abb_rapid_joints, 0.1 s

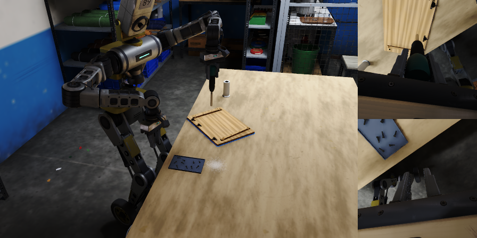R joints 96 65 -105 113 -91 80 -132, 399 -288 131, 0 0 -100, -1 -100 0, 26. L joints 116 31 -100 96 112 -92 -146, 437 114 301, 0 0 -100, -48 -88 0, 36. Torso joints 387. Base. Camera 1139 -1091 888, -52 69 -51, 81 59 -4
T_ROB_R: MoveAbsJ [95.6,65.3,-104.6,112.8,-91.4,80.3,-132.1], vmax, fine, tool0;
T_ROB_R: g_MoveTo 26.2;
T_ROB_L: MoveAbsJ [116.3,31.3,-100.3,95.7,112.4,-91.8,-146.3], vmax, fine, tool0;
T_ROB_L: g_MoveTo 35.8;
Set_torso [386.6];
Set_base [0.0,0.0,0.0];

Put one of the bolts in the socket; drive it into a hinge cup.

T_ROB_R: MoveAbsJ [95.4,64.9,-104.6,112.5,-91.5,80.2,-131.0], vmax, fine, tool0;
T_ROB_R: g_MoveTo 30.2;
T_ROB_L: MoveAbsJ [116.4,31.3,-100.2,95.7,112.5,-91.9,-146.3], vmax, fine, tool0;
T_ROB_L: g_MoveTo 25.8;
Set_base [0.0,0.1,0.0];
